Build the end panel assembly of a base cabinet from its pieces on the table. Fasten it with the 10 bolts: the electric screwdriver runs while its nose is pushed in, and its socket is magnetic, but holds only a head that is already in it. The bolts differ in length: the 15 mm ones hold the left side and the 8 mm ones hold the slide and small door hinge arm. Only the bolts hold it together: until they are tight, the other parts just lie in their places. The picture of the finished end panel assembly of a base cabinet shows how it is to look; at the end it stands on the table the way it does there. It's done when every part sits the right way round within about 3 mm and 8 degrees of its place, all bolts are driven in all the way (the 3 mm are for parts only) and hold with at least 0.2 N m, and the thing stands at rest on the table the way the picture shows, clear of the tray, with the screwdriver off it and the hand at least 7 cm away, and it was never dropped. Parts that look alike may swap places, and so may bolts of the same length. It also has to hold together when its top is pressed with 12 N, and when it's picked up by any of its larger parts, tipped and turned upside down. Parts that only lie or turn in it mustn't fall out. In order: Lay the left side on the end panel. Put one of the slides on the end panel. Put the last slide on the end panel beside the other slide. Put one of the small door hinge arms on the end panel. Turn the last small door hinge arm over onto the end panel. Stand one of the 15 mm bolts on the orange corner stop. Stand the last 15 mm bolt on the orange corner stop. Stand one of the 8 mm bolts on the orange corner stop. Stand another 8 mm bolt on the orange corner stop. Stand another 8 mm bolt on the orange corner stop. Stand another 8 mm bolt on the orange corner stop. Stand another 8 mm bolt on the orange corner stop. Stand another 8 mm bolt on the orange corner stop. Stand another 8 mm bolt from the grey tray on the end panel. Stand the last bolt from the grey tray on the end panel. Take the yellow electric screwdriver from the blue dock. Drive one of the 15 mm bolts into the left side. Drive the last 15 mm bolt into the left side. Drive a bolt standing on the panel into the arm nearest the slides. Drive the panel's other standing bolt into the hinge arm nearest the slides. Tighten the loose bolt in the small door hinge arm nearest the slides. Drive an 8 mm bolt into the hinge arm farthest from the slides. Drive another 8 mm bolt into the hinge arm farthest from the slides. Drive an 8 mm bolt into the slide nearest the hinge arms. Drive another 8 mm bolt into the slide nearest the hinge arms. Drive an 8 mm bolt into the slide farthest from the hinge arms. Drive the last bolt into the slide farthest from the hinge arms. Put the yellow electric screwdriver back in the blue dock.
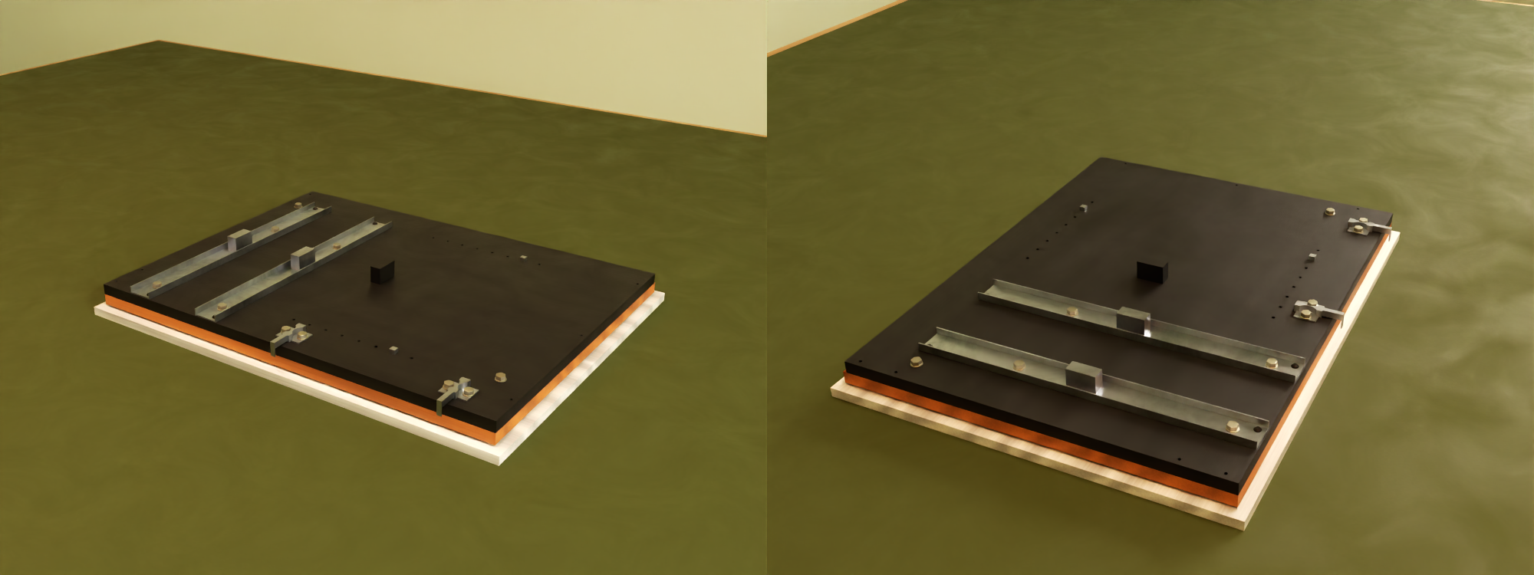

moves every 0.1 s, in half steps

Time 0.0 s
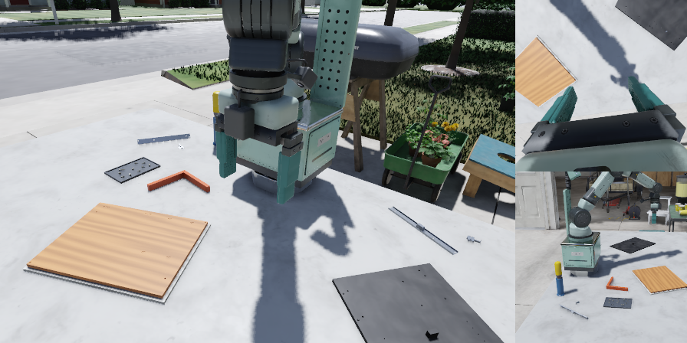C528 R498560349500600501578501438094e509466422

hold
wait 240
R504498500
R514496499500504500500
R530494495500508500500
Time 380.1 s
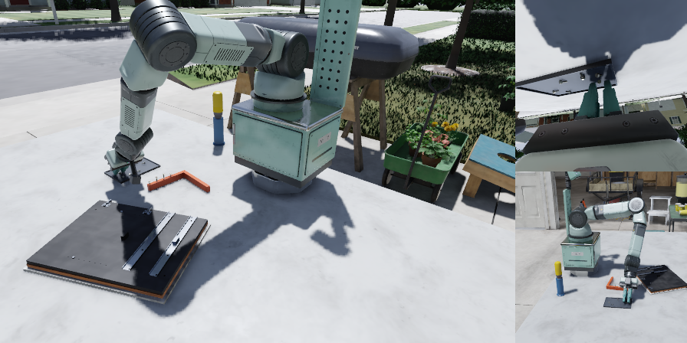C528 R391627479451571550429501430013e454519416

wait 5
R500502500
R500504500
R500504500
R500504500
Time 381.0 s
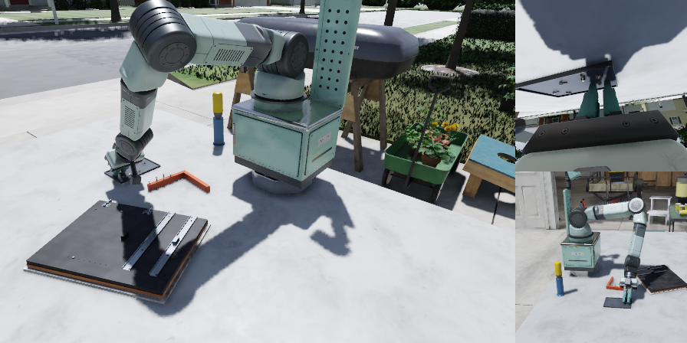C528 R391627479451571551429501430013e454519416

R500504500
R500500500
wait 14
R502500500
R502500498500500500497
hold
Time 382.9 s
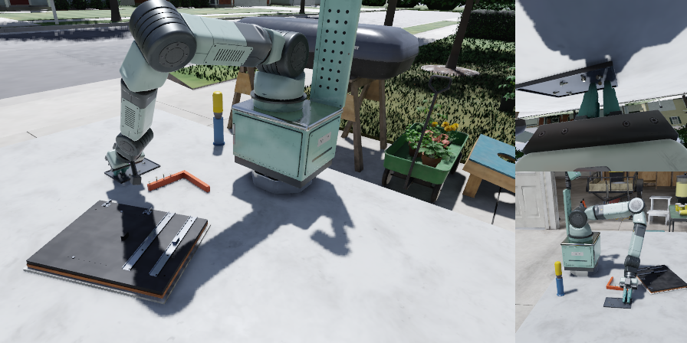C528 R391627479451571550429501430013e454519416

hold
R500500500500500500497
hold
R500500500500500500497
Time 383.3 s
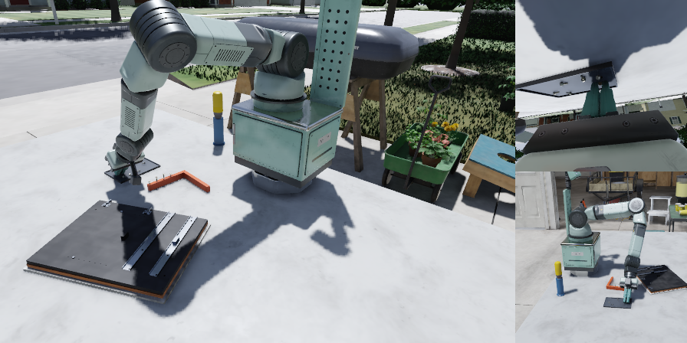C528 R391627478451571550429501430007e454519416

hold
hold
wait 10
R500492500
R500482500
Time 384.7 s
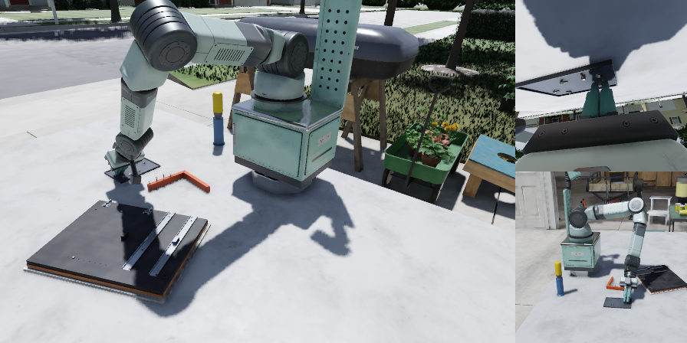C528 R391626478451571550429501430006e454519416

R504466502498500498500
R508452502496500496500
R522448501488498489500
R540452498481496479500
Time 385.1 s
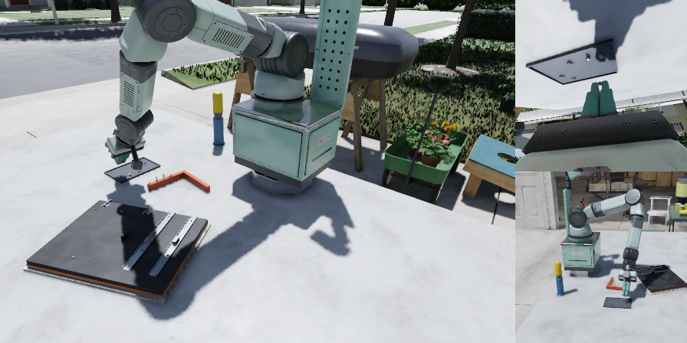C528 R395617479455577545430500429006e454506421

R560462495471496467500
R580478494462494456500
R592490494458494448500
R596498492458496444500
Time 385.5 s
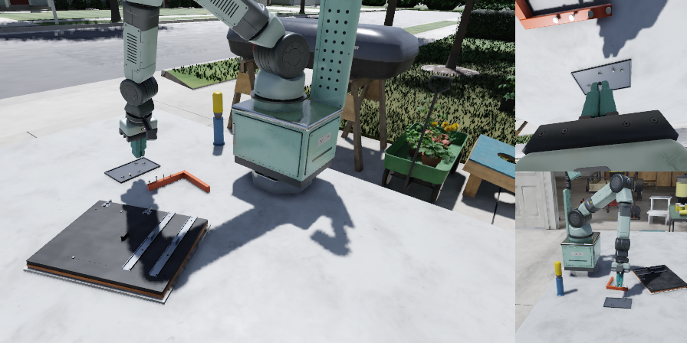C528 R412612477482596520433503426006e451482447

R595506490458498444500
R590508492454502444500
R582512494450506448500
R572514493450510456500
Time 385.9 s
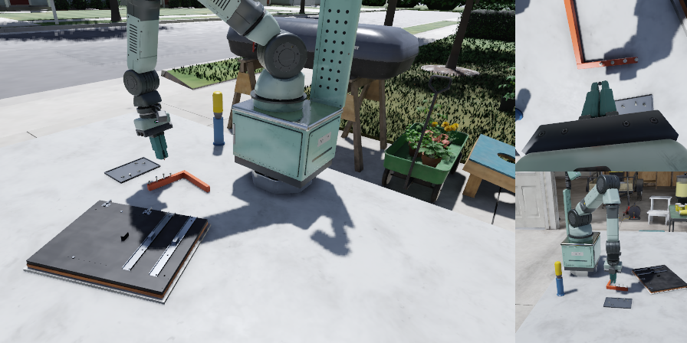C528 R429614475516598492434505425006e445479471

R558518495456510464500
R542520496465510472500
R526524497477508483500
R512528499488504491500
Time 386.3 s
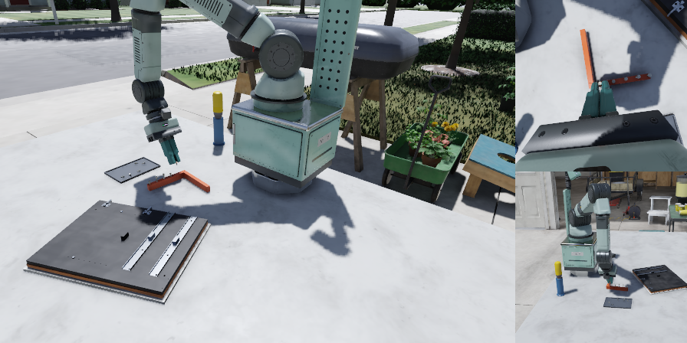C528 R439618474534587465429499430006e438487488

R504530500
R500526500
R498520498
R498514498
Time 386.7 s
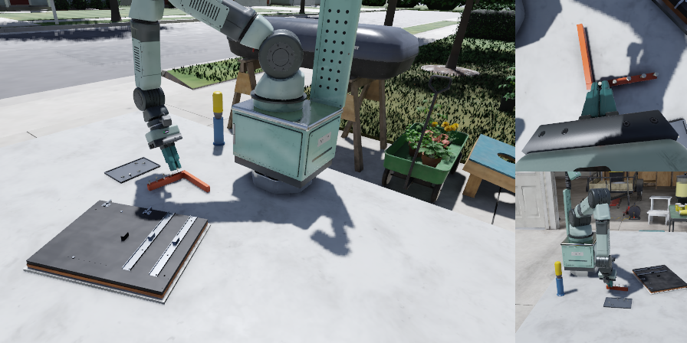C528 R438624474535587464429500430006e435493490

hold
R500502500
hold
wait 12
R500502500500500498500
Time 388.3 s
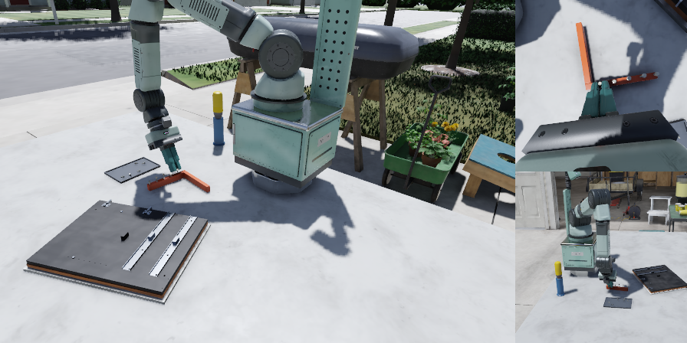C528 R438624474535587464429500430006e435493490

R498504500502500498500
R498504500
R498504500
hold
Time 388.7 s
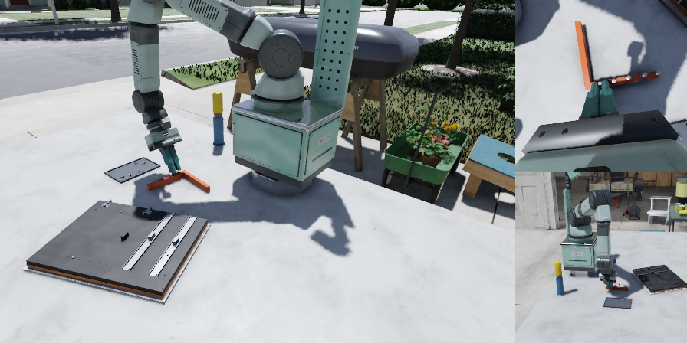C528 R438625474535587465429501430006e434494489

R500502500
R500502500
R500504500
R500500500
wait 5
R500500500500500500507
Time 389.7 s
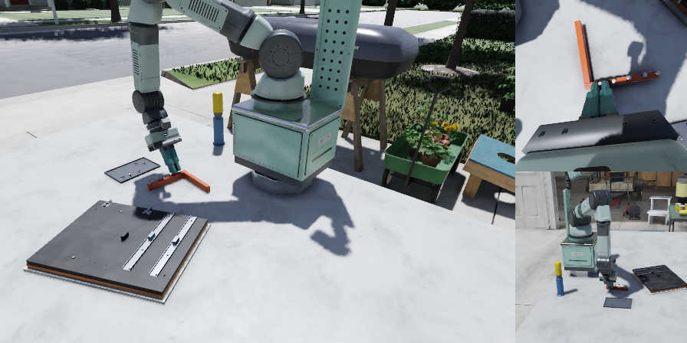C528 R438625474535587465429501430006e434495489

hold
hold
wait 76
R500498500
R500496500
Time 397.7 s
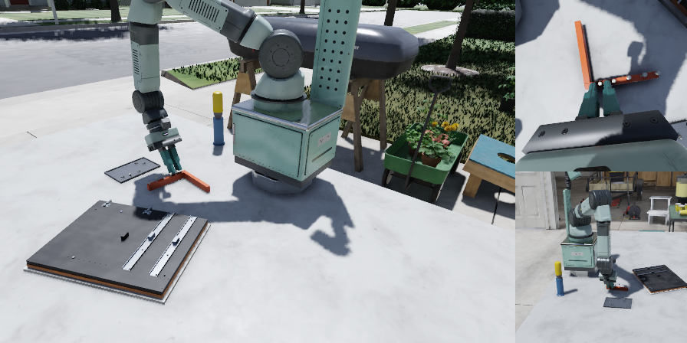C528 R438625474535587465429501430013e434495489

R500490500
R500482500
R498474502502498502500
R494466504504492504500
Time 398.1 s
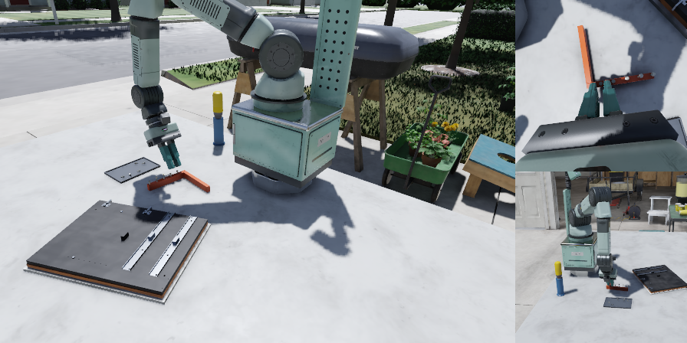C528 R438620474535587466429501429013e436491488

R486464505508484510500
R476468509511474517500
R469476515513462523506
R463482522515452531500
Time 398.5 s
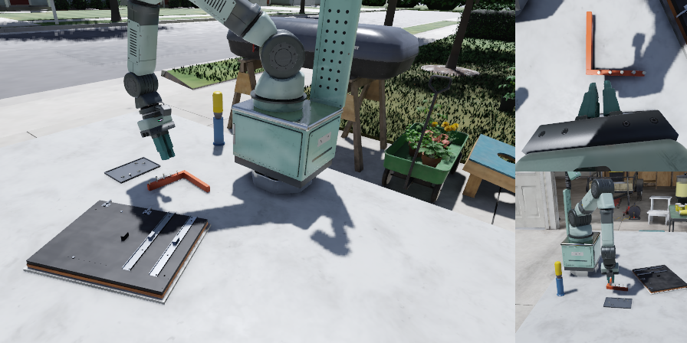C528 R433615477530593478444499417013e441483482

R457490528516448535500
R451494530514446537500
R447496532510442536500
R442498534508442536500
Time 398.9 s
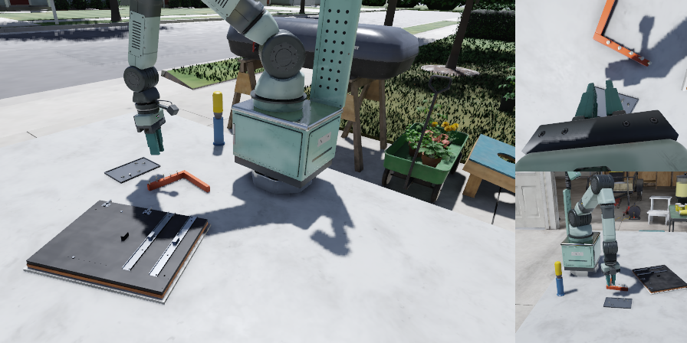C528 R421613484506600497488497401019e445478480

R438502535504442538500
R436508535500444538500
R440512535496450536500
R449516532495456530500
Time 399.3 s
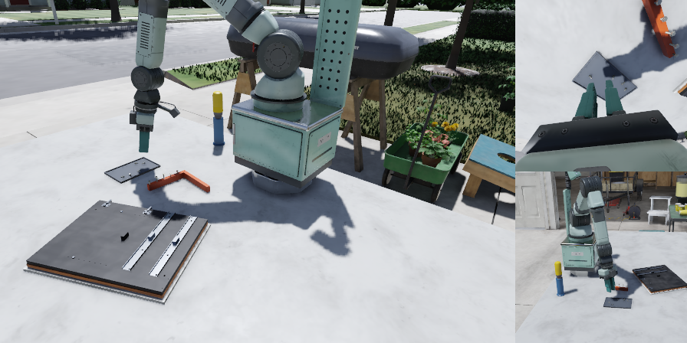C528 R408615491480598493528499404019e445479496

R463522522495466522500
R475528513495478516500
R486530507496490508500
R496530504498496502500
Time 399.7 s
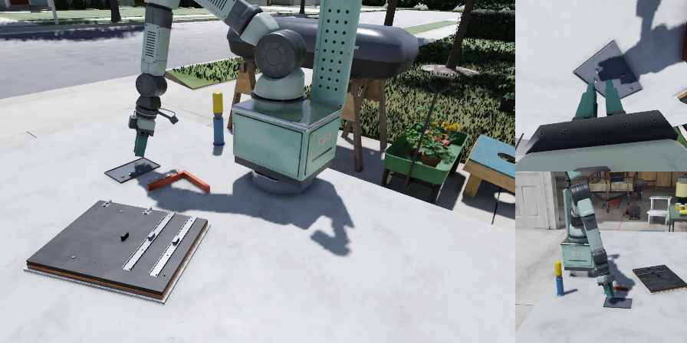C528 R404621494473595487542499409019e444487511

R500524502
R500516502
R500510500
hold
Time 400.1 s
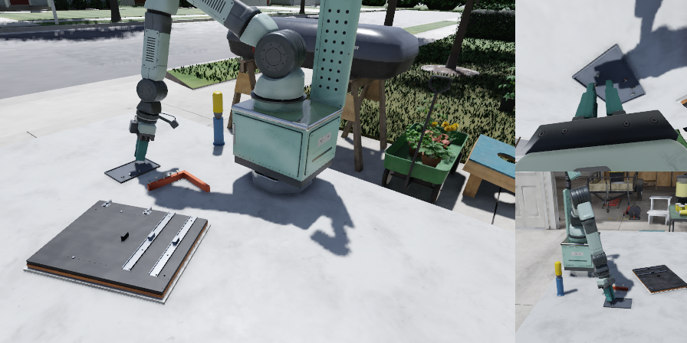C528 R404624494473595487542499409019e442490512

R500502500
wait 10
R500500500500500502497
R500502500498500508500
R502504502493502514500
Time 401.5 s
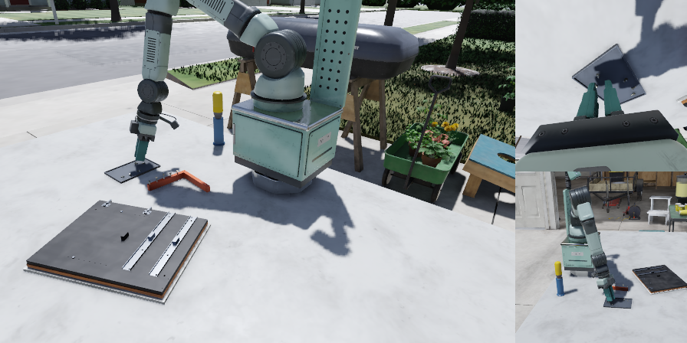C528 R404624494471595486542500409016e442491514

R502504502491502518497
R502504502491500520500
R500504500491500520500
R502504502491500520500
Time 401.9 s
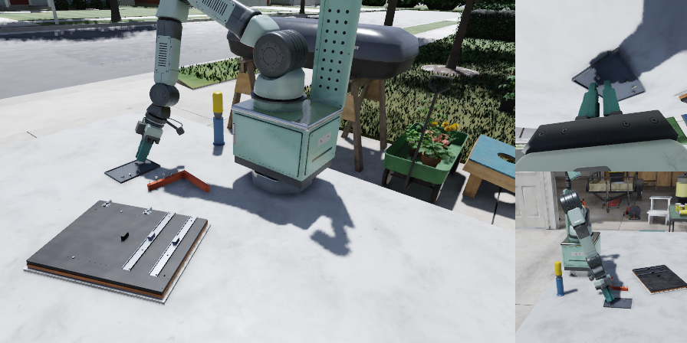C528 R404625494459590481541500409013e446496526

R502504502491500520500
R502504500491502520500
R500504502491502520500
R502504502491500520500
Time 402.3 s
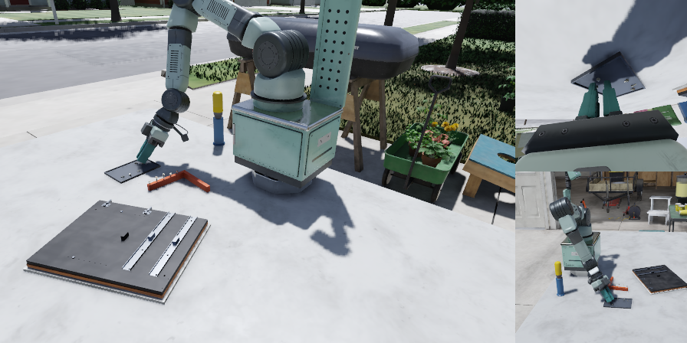C528 R404626495445580476540500408013e450504538

R504504502491500520500
R502502502491502520500
R500502502
R500504502498500506500
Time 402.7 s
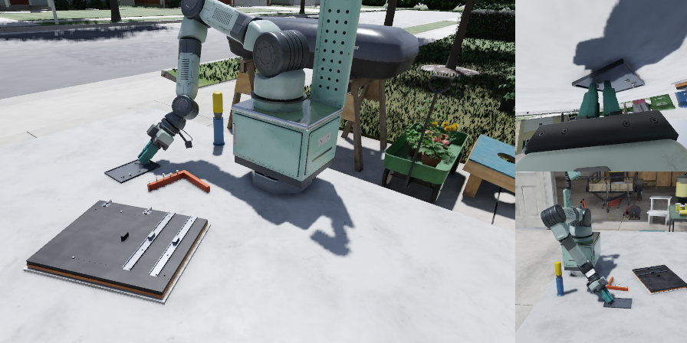C528 R404627495436572472539500408013e454512546

R500500500500500500500
hold
R500498500
hold
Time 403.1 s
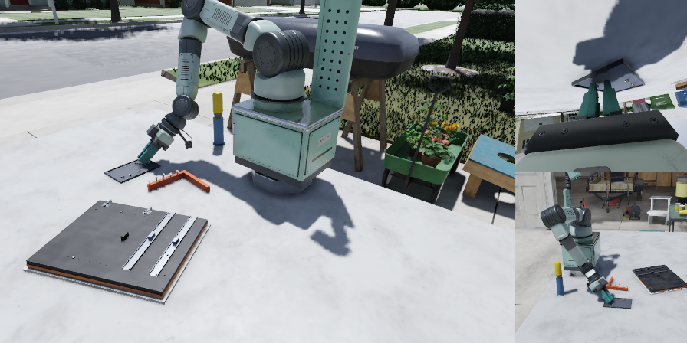C528 R404627495436571472539500408013e454512546

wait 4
R500502500
R500504500
R500504500
hold
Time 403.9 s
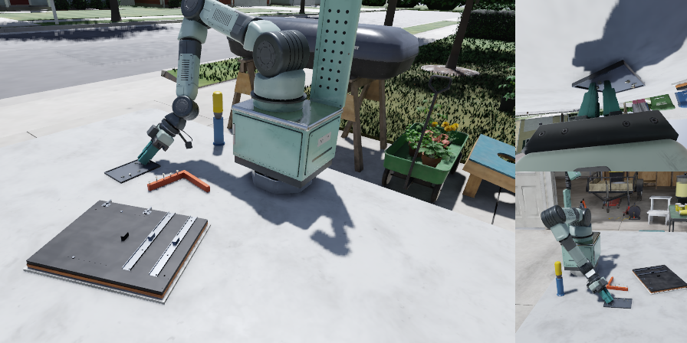C528 R404627495436571472539500408013e454513546

R500502500
R500504500
R500504500
R500500500
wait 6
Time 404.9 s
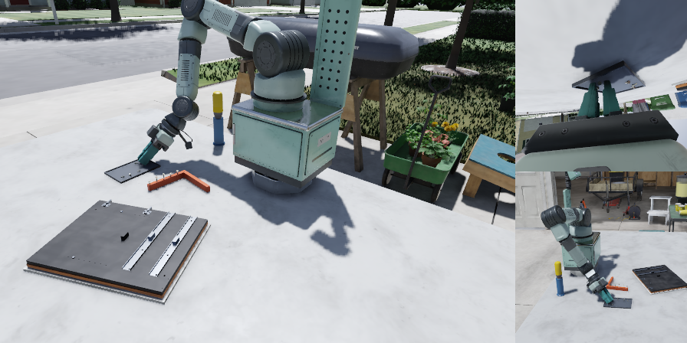C528 R404627495436571472539500408013e454513546

hold
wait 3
R500500500500500500497
hold
hold
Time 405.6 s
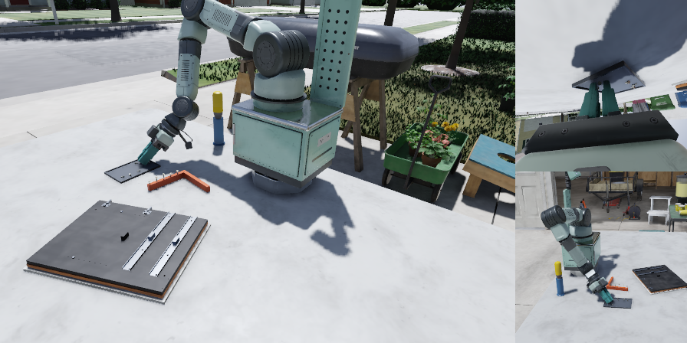C528 R404627495436571472539500408010e454513546

R500500500500500500497
hold
R500500500500500500497
hold
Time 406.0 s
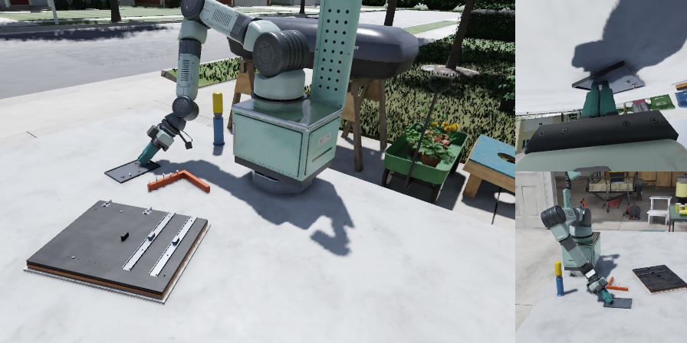C528 R404627495436571472539500408006e454513546

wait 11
R500494500
R498486502
R500474502
R506460500500502498500
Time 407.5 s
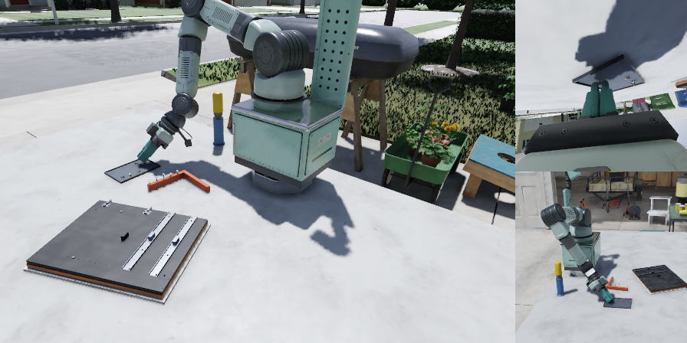C528 R404624495436571472539500408006e455510546

R512452495504506490500
R519450485507512480500
R533462477509520468500
R547476478512528456500
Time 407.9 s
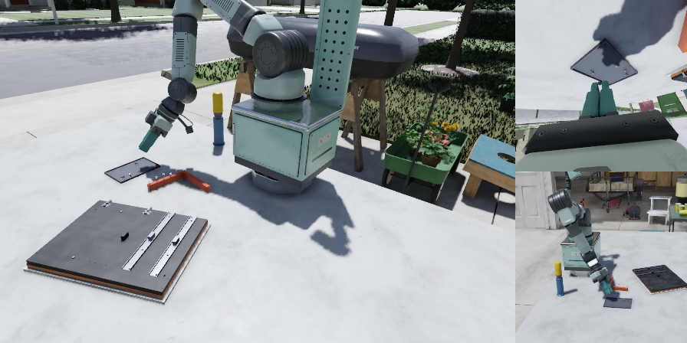C528 R409615493444581481531499405006e453492532

R555484476510536450500
R559490475506540448500
R559494473502542448500
R553498476500542452500
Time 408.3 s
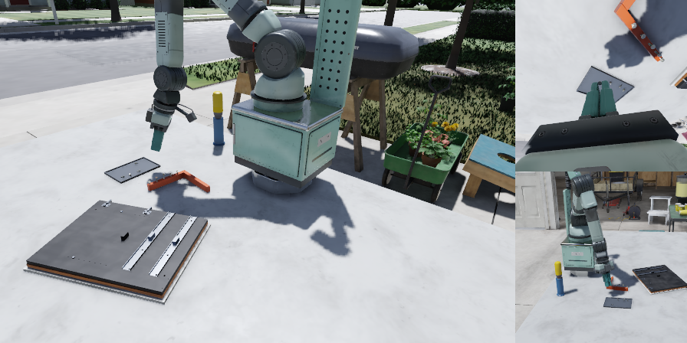C528 R422612488475597497502497400006e449476502

R549502478500542454500
R547506476496544452500
R545508478492548452500e481528379
R545510480488550453500
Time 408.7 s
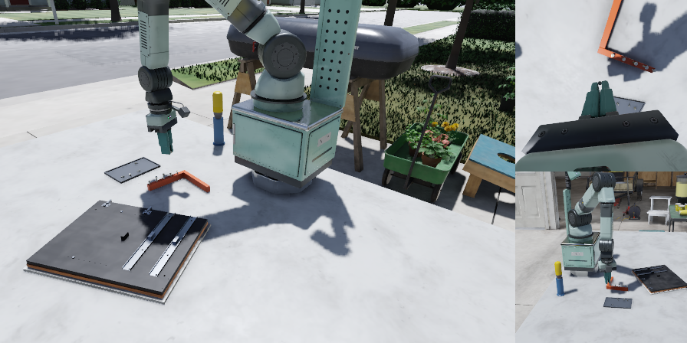C528 R432613483509599496469499405006e446477474

R543510482484550457500
R539510488480548461500
R530510489479542467500
R524514491481534475500
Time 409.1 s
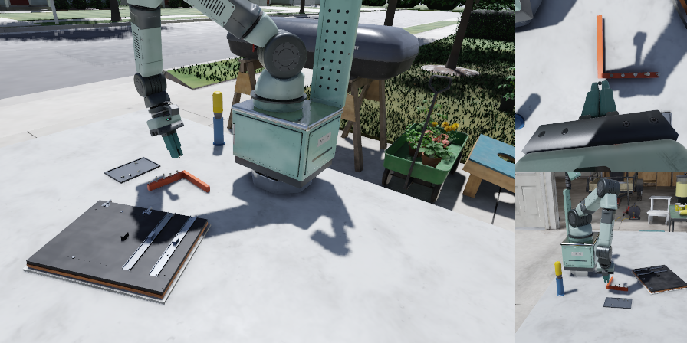C528 R440615480532591476437501422006e440485474

R518520493485524483500
R512526497492514492500
R504528500496506498500e484530509
R500528500
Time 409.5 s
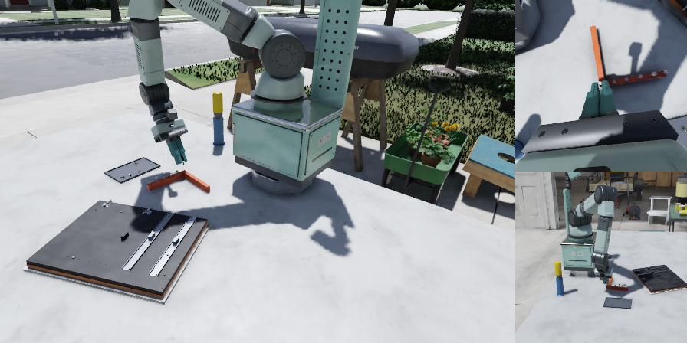C528 R443619479536587465428501430006e436491480

R500524500
R500516500
R498508500
hold
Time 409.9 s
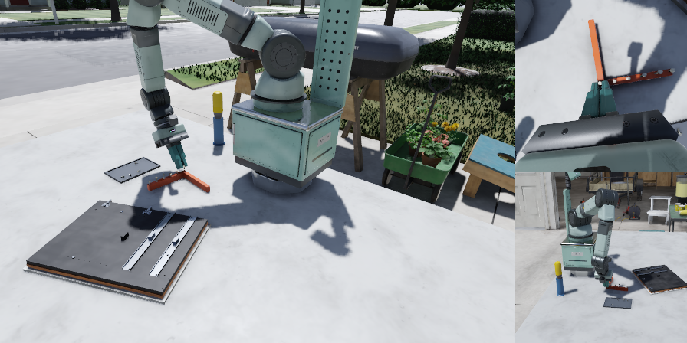C528 R443624479536586465428501430006e434495480

R500500500
hold
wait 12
R500504500
R498508500500498500500
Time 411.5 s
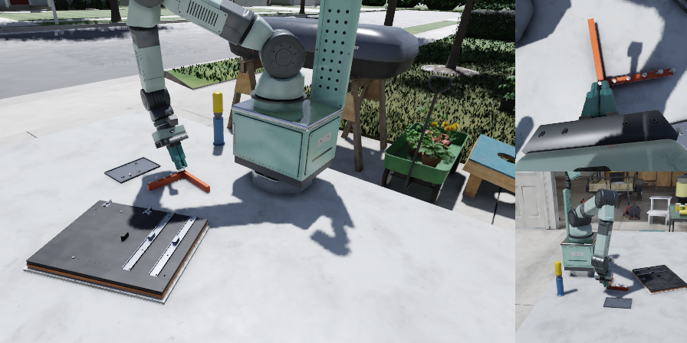C528 R442625479535587465429501430006e434495480

hold
R500504500
hold
R500502500
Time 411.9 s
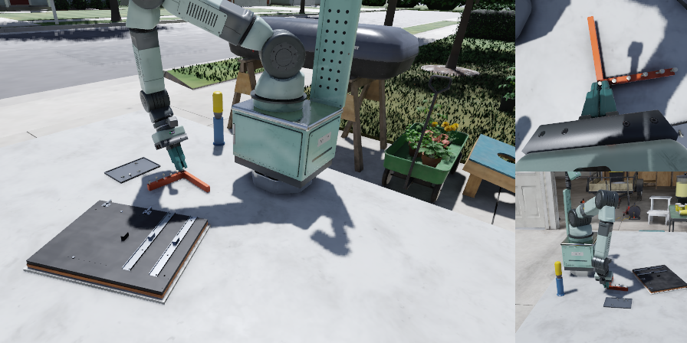C528 R442625479536587465429501430006e433496480

R500502500
hold
R500500500
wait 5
R500500500500500500507
hold
hold
hold
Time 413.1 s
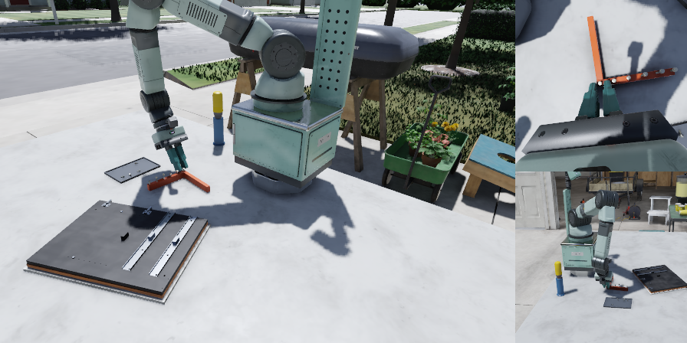C528 R442625479536587465429501430013e433496480

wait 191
R500498500
R500494500
R500486500
R500478500
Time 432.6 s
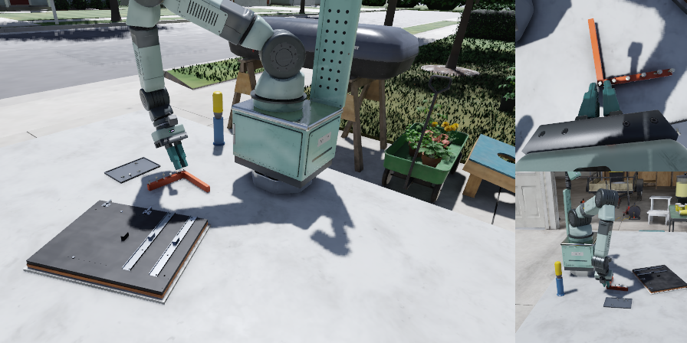C528 R442623479536587465429501430013e434495480

R498470500502496502500
R492464502506492504500
R482464503516484507500
R470468503524474511506
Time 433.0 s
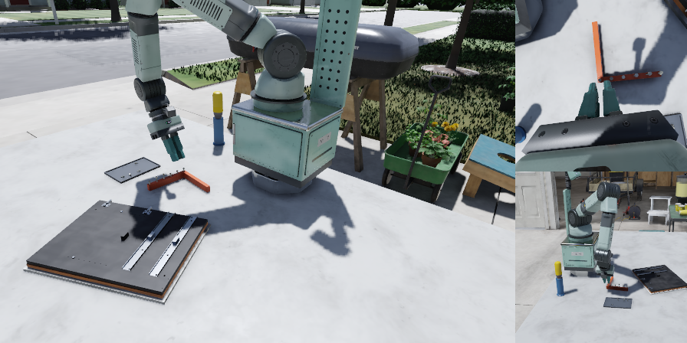C528 R439616479535590475436504424013e438488475

R456476502529466521500
R444484504533460529500
R434494505528460535500
R422498507522460543500
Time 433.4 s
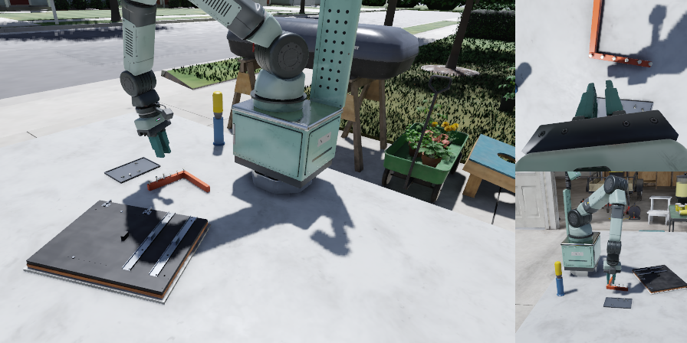C528 R426613480515599503458509410019e445482459

R414504508514464547500
R412510506506468544500
R422516509500474536500
R433522511497478530500
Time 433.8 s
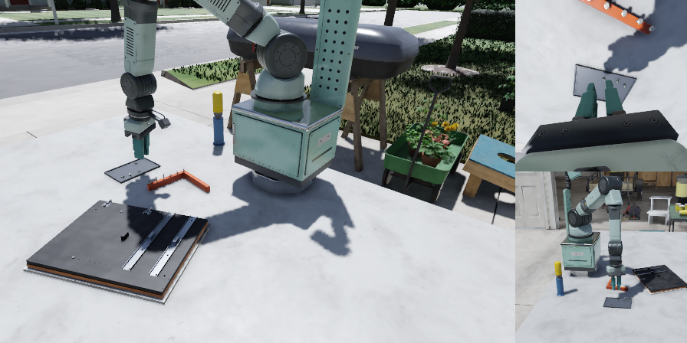C528 R411615482487599507476504403019e444480469

R454526508497486520500
R474528503497492512500
R488528499
R498526502
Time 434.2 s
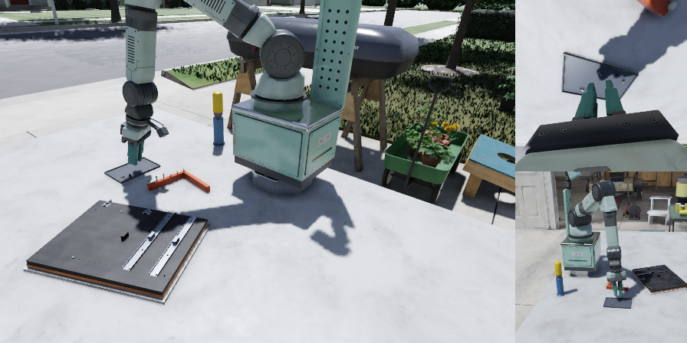C528 R404622483477597504483500401019e439486481

R500520500
R500514500
R500508500
hold
